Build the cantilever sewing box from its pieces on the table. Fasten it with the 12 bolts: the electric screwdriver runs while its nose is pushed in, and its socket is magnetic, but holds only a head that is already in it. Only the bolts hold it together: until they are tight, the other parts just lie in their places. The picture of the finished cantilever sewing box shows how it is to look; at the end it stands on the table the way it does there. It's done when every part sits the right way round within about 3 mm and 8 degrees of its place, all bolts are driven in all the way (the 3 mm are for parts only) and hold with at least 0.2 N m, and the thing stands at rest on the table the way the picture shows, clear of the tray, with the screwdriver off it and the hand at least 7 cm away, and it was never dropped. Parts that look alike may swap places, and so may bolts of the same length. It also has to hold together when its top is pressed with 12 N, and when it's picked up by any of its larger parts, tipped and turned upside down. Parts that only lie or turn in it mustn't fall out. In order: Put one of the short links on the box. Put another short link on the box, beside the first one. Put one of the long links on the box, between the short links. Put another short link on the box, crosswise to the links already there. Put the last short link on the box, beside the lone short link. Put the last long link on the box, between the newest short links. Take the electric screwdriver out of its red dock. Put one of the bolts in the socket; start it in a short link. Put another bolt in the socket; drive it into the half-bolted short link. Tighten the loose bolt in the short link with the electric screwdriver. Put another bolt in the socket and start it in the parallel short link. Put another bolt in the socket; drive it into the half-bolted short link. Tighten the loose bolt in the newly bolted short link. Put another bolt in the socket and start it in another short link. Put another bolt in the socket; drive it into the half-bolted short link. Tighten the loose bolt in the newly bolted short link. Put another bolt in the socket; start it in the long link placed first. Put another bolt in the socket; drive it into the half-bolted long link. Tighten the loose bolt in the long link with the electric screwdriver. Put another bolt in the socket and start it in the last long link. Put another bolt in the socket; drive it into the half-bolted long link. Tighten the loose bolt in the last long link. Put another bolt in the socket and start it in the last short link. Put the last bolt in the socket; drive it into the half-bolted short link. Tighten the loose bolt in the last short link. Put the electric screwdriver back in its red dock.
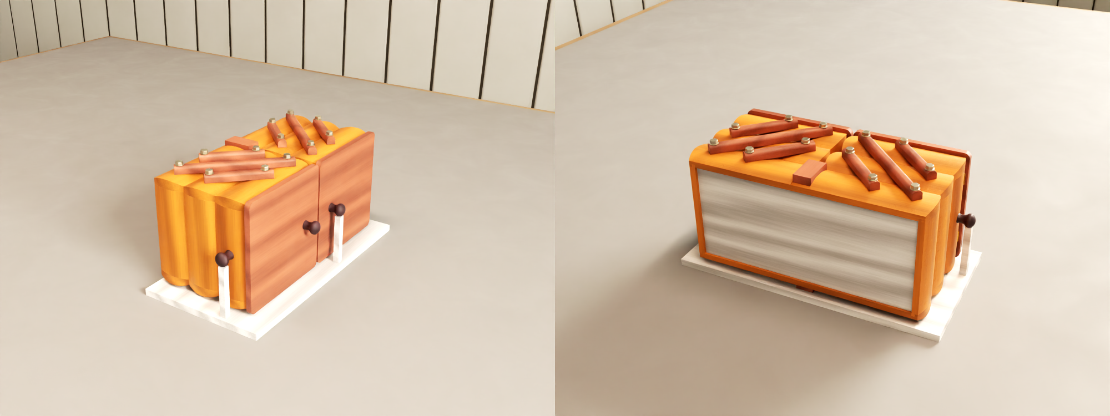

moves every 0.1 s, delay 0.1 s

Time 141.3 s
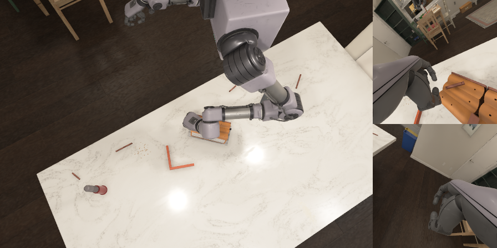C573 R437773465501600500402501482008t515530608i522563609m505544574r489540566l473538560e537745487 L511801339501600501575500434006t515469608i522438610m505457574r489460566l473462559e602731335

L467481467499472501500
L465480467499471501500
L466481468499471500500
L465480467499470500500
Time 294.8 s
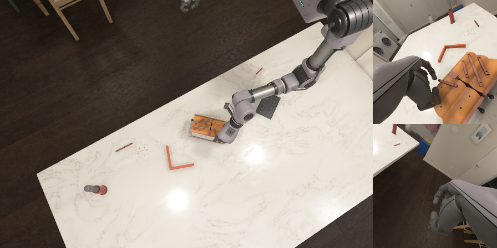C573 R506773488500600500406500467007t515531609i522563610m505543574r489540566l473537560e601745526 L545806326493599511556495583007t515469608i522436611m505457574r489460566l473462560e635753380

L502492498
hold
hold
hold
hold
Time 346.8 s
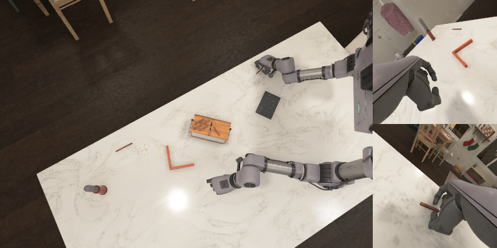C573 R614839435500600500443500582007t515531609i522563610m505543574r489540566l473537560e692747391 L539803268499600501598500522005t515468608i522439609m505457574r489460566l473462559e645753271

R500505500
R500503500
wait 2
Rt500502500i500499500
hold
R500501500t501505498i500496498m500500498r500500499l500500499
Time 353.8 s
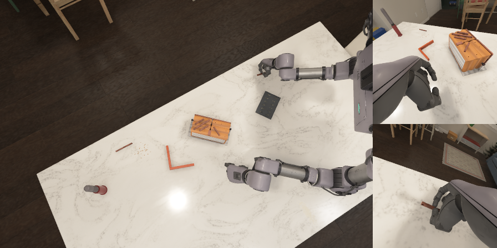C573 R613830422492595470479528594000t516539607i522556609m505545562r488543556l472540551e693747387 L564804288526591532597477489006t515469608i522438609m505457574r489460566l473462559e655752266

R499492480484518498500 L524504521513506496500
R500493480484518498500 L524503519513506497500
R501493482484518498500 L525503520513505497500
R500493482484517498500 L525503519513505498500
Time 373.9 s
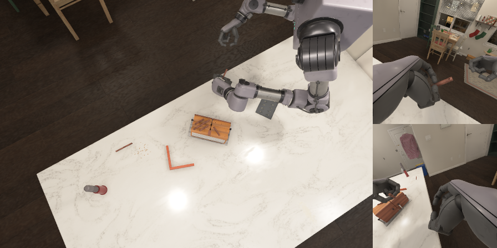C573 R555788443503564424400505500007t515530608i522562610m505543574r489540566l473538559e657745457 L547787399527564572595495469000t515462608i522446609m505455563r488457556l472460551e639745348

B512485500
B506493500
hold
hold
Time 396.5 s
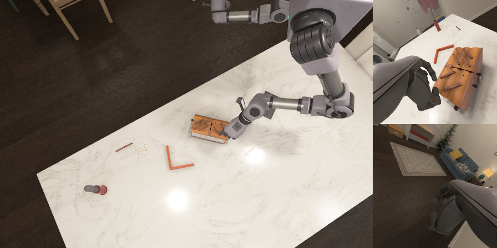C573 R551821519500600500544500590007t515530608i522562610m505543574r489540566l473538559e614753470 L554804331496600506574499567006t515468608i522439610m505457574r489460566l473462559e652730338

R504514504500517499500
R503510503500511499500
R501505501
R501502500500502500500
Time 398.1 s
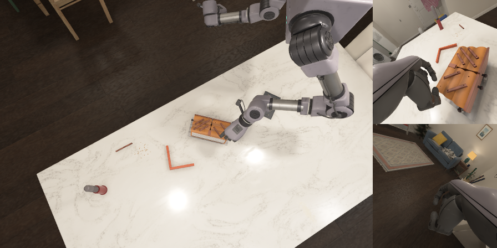C573 R542828515500600501563499578007t515530608i522562610m505543574r489540566l473538559e596752469 L553804325496600506571499571006t515468608i522439610m505457574r489460566l473462559e650730337

B533524552
B538528560
B541530567
B545533574
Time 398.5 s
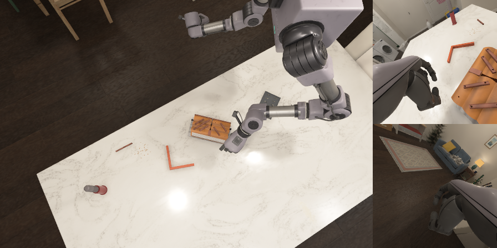C573 R512828494500600501550499587007t515530608i522562610m505543574r489540566l473538559e571752456 L552804308495600505559499581006t515468608i522439610m505457574r489460566l473462559e647730335

B547535577
B550538581
B552540584
B552540585
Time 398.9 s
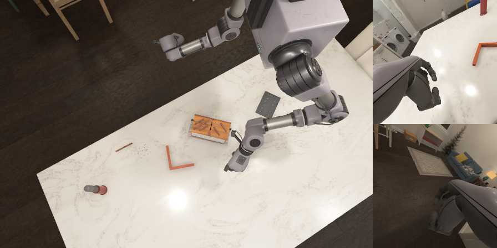C573 R479828461500600501532499595007t515530608i522562610m505543574r489540566l473538559e548752439 L556804287494600504542499591006t515468608i522439610m505457574r489460566l473462559e643730332

B551539584
B551539585
B550537581
B548535577
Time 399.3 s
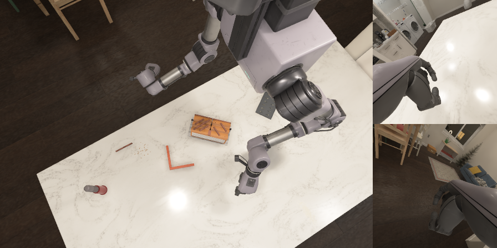C573 R445827405500600501505499600007t515530608i522562610m505543574r489540566l473538559e515752399 L567803259493600502515499599006t515468608i522439610m505457574r489460566l473462559e638730326

B546534575
B542532570
B538528562
B534524554
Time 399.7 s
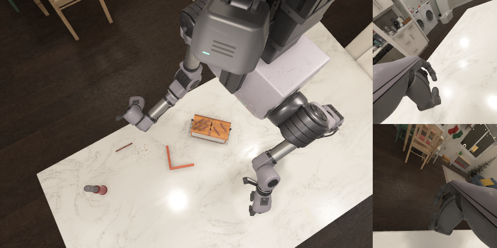C573 R431828357500600501483499599007t515530608i522562610m505543574r489540566l473538559e501752367 L580803240493600501494499600006t515468608i522439610m505457574r489460566l473462559e636730321

B529520546
B524517538
B518513529
B512508520
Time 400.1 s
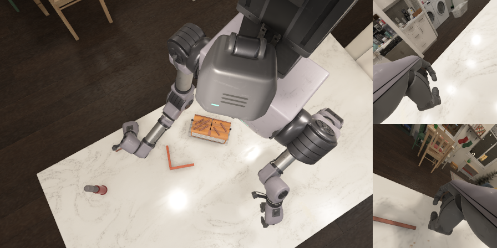C573 R428828330499600501472499596007t515530608i522562610m505543574r489540566l473538559e497752352 L589803231493600500482499598006t515468608i522439610m505457574r489460566l473462559e636730319

B506504510
hold
hold
hold
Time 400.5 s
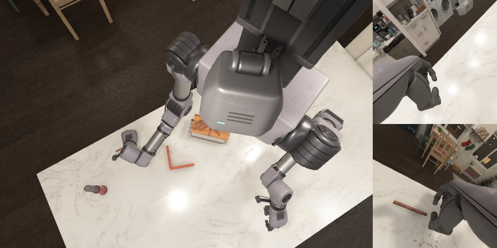C573 R427828322499600501468499595007t515530608i522562610m505543574r489540566l473538559e495752346 L593804229493600500479499598006t515468608i522439610m505457574r489460566l473462559e636730318

hold
hold
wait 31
R498501499
R494503497
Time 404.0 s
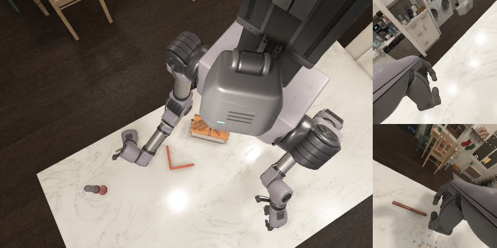C573 R427828322499600500469499595007t515530608i522562610m505543574r489540566l473538559e495752346 L593804229493600500479499598006t515468608i522439610m505457574r489460566l473462559e636730318

R490507495
R485511492
R481513489
R479513488
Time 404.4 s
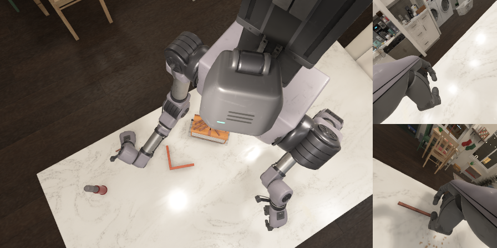C573 R423831320500600501468499595007t515530608i522562610m505543574r489540566l473538559e489751340 L593804229493600500479499598006t515468608i522439610m505457574r489460566l473462559e636730318

R481513489
R487512492
R492512495
R497510497
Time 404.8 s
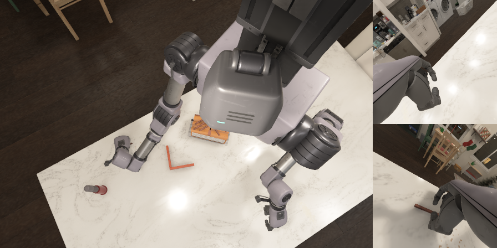C573 R416837316500600501468499595007t515530608i522562610m505543574r489540566l473538559e480747332 L593804229493600500479499598006t515468608i522439610m505457574r489460566l473462559e636730318

R499508499
R500507500
R500505501
hold
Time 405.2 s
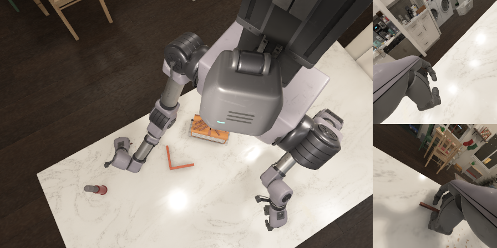C573 R415840315500600501468499595007t515530608i522562610m505543574r489540566l473538559e478746329 L593804229493600500479499598006t515468608i522439610m505457574r489460566l473462559e636730318

R500501500
Rt500501500i500498499
Rt500502500
R500501500t501505499i500495498m500500498r500500498l500500498
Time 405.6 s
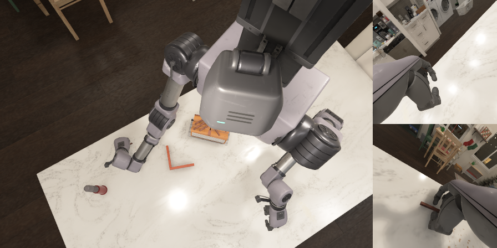C573 R415841315499600500468499595006t515531608i522561610m505543574r489540566l473538559e478746329 L593804229493600500479499598006t515468608i522439610m505457574r489460566l473462559e636730318

Rt501507497i500494497m500500497r500500497
R500501500t501508497i500493497m500500497r500500497l500500497
Rm500500497r500500497
Rt500504499i500496499m500500497r500500497l500500498
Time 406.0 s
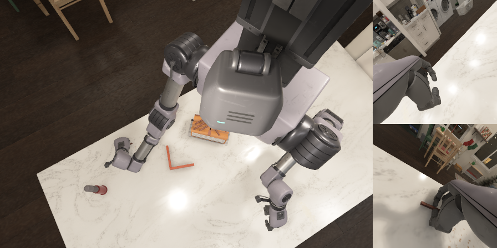C573 R415841315499600500468499595000t516537606i522555607m505543571r489540563l473538557e478746329 L593804229493600500479499598006t515468608i522439610m505457574r489460566l473462559e636730318

Rt501505499m500500497r500500497l500500498
Ri500495498m500500497r500500497l500500498
Rt501506498i500494498m500500497r500501497l500500498
Rm500500497l500501498
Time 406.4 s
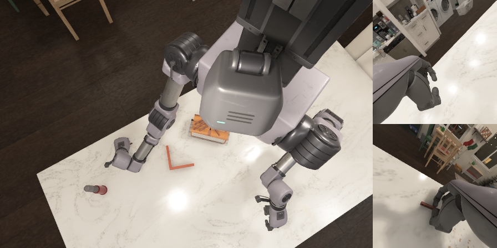C573 R415841315499600500468499595000t516538607i522555608m505543568r489540559l473538555e478746329 L593804229493600500479499598006t515468608i522439610m505457574r489460566l473462559e636730318

Rm500500497r500501498l500501498
Rt501507497i500494497m500501498r500501499l500501498
Rm500501498r500501499
Rm500501499r500501499l500501499
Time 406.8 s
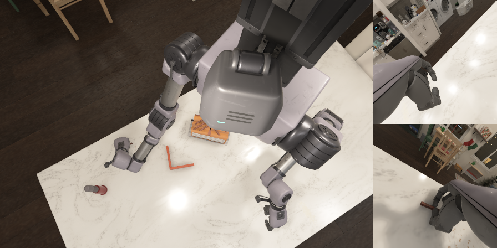C573 R415841315499600500468499595000t516538607i522555608m505545563r488542556l472540551e478746329 L593804229493600500479499598006t515468608i522439610m505457574r489460566l473462559e636730318

Rr500501499
Rl500501499
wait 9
Rt501507498
hold
hold
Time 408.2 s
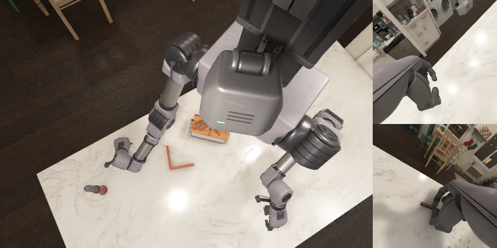C573 R415841315499600500468499595000t516538607i522555608m505545563r488543556l472540551e478746329 L593804229493600500479499598006t515468608i522439610m505457574r489460566l473462559e636730318

hold
Ri499493497
hold
R501502500
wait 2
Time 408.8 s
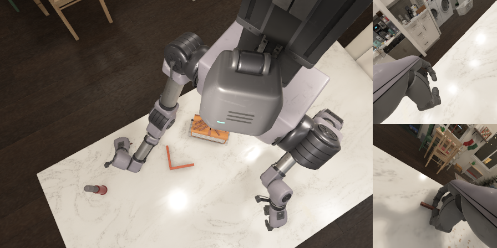C573 R415841315499600500468499595000t516538608i522554609m505545563r488543556l472540551e478746329 L593804229493600500479499598006t515468608i522439610m505457574r489460566l473462559e636730318

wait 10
Ri500493496
hold
hold
hold
hold
hold
Rt502506497
hold
R501501500 L499500500
R501500500 L495500500500501502500
R501497500 L489500500500502506500
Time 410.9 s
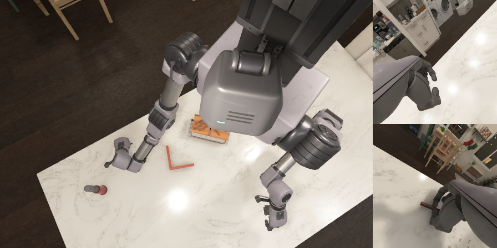C573 R415841315499600500468499595000t516538607i522554609m505545563r488543556l472540551e478746329 L592804229492600500479499598006t515468608i522439610m505457574r489460566l473462559e635730318

R501491500 L482501501500503510500
R502486499499502499500 L475502501500505513500
R503483495497504496500 L469503500500506515500
R507483490495507493500 L465504499501506517500t500501500i500499500
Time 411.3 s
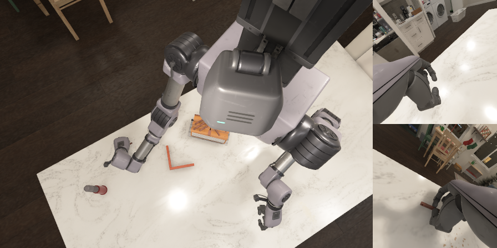C573 R416836314502600498471502596000t516538607i522554609m505545563r488543556l472540551e481748333 L581804230475597501486496599006t515468608i522439610m505457574r489460566l473462559e633731319

R512486485492510489500 L465504500501506517500
R516489482490513486500 L465504501500506517500
R518490481490514485500 L466504502500506517500
R518490480489515485500 L464504502501506518500t501501500
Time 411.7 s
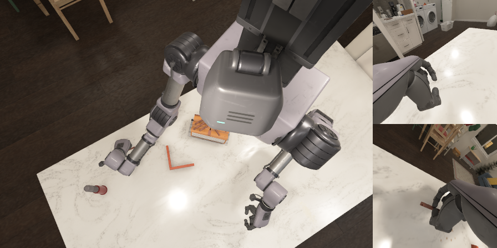C573 R423830307517597484489518598000t516538607i522554609m505545563r488543556l472540551e479747333 L565805230453588504496493600007t515469608i522438610m505457574r489460566l473462559e627735319

R518490480489515484500t502507497i500492495 L464504502501506518500
R518490480489515484500 L463505502501506518500
R518488480489515484500 L462505502500506517500
R519488481489514484500 L463504501500507517500i500499500
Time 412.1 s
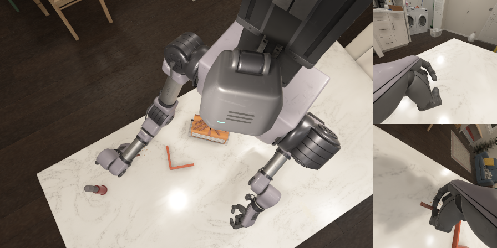C573 R431826298531588464515532593000t516538608i521554608m505545563r488543556l472540551e476747334 L549807231433574510506492600008t516470608i522438610m505457574r489460566l473462559e621739317

R521489481488515484500 L464504501501507518500
R523491479488515484500 L465504500501507518500
R523492479488515484500 L466504501501507517500
R523492479488515484500 L466505502501507516500t500501500
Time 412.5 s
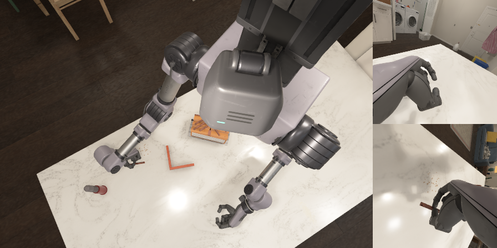C573 R439821289538575446538540583000t516538608i521553608m505545563r488543556l472540551e475747338 L536807232420557516516494599008t516470608i522437610m505457574r489460566l473462559e618743311

R523492479489515483500 L465506502501507517500
R522491479489515483500 L465506501501507517500
R522490479488515484500t501507497 L465505500500507517500
R523490480488516484500 L463505501500507517500
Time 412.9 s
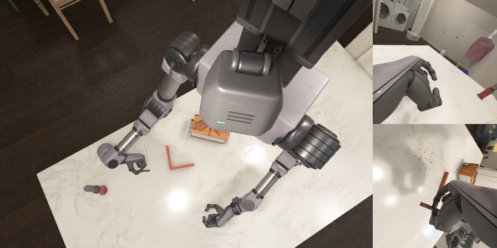C573 R449817279539556427564541565000t516538608i521553608m505545563r488543556l472540551e475748342 L520809233410537524525498597009t516471608i522437610m505457574r489460566l473462559e614747300

R522491479488515485500 L463505502501506517500
R521491478488515485500 L464504502501506516500
R522491478489515484500 L468503502500505513500
R524492478489516484500 L471503504500504509500
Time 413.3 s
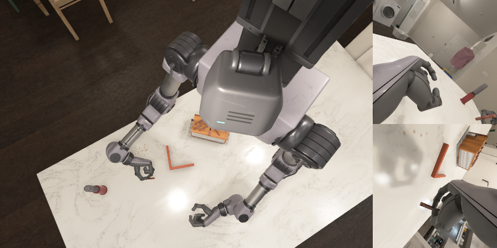C573 R458812270532535412583534544000t516538608i521553608m505545563r488543556l472540551e477749348 L505810234406515531532504595009t516471608i522437610m505457574r489460566l473462559e602752286

R524493478488516484500 L474502507500502505500
R522493479488515484500 L478501508500501502500
R522492479488515484500 L482501507500501501500
R522491478489515484500 L487501504
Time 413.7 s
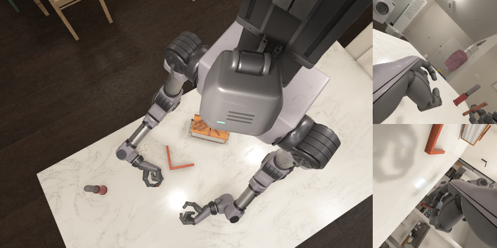C573 R468807259515512402597517517000t516538608i521553608m505545563r488543556l472540551e484751351 L494810237406509534534507594009t516471608i522437610m505457574r489460566l473462559e590753281

R523492477489516484500 L493500502
R523493477489515485500
R524492477489515485500
R525491477489515485500
